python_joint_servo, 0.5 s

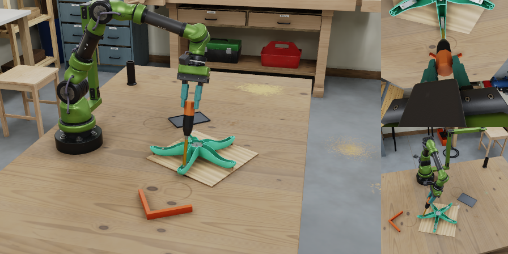R joints -1 22 4 86 -53 93 -107, 436 -56 225, -3 -40 -92, 100 1 -4, 31. Camera 788 -1380 809, -23 87 -44, 97 25 -1
arm.servo_j([-0.020, 0.382, 0.067, 1.501, -0.925, 1.619, -1.869])
arm.gripper.move(0.031)

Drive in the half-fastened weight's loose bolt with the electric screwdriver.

arm.servo_j([0.031, 0.363, 0.069, 1.511, -0.869, 1.586, -1.912])
arm.gripper.move(0.021)
